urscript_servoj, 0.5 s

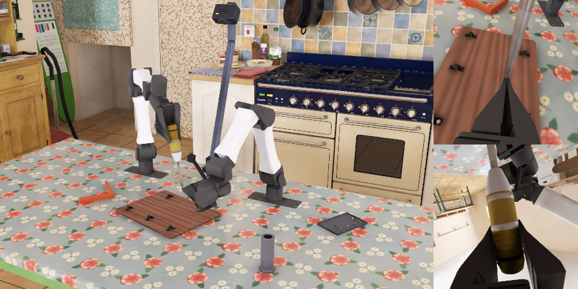R joints 49 -11 105 17 85 3, 329 36 1041, 55 76 -35, -79 61 8, 36. L joints 11 19 114 50 32 84, 336 77 864, -19 -83 -52, -97 24 -3, 1. Camera 1764 1012 1600, -83 -47 -32, -49 87 -1
servoj([0.8531, -0.1945, 1.8340, 0.2891, 1.4808, 0.0568]) # right
rq_move(132) # right
servoj([0.1861, 0.3353, 1.9951, 0.8778, 0.5504, 1.4629]) # left
rq_move(250) # left

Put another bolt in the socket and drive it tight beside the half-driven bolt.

rq_move(166) # right
servoj([0.1860, 0.3353, 1.9951, 0.8778, 0.5701, 1.4673]) # left
rq_move(255) # left
